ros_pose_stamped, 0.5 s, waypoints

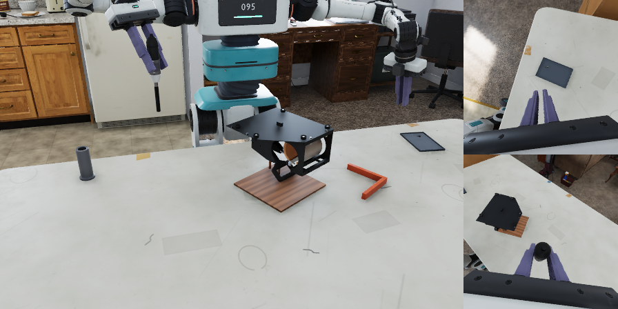R 480 -334 375, 44 33 -84, 60 -80 0, 30. L 355 516 161, -12 24 -96, 91 42 -1, 11. Base. Camera 1528 -378 659, -86 20 -47, 23 97 0
right_pose: {position: {x: 0.4796, y: -0.3343, z: 0.3752}, orientation: {x: -0.910, y: -0.300, z: -0.271, w: 0.091}}
right_gripper: {position: 0.0297}
left_pose: {position: {x: 0.3553, y: 0.5156, z: 0.1606}, orientation: {x: -0.533, y: -0.835, z: -0.069, w: 0.118}}
left_gripper: {position: 0.0114}
base: {forward: 0.0000, left: 0.0000, turn_left: 0.000}

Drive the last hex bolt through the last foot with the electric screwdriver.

right_pose: {position: {x: 0.4495, y: -0.4148, z: 0.3340}, orientation: {x: -0.903, y: -0.320, z: -0.269, w: 0.094}}
right_gripper: {position: 0.0009}
left_pose: {position: {x: 0.3515, y: 0.5512, z: 0.1277}, orientation: {x: -0.188, y: -0.970, z: -0.028, w: 0.150}}
left_gripper: {position: 0.0111}
